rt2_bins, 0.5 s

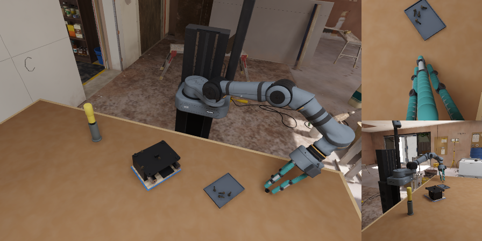R 471 414 41, 28 -48 -83, -54 -79 28, 30. Base. Camera 998 124 704, -76 -16 -63, -26 96 8

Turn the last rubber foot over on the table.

0 128 128 122 127 128 128 196 128 128 128
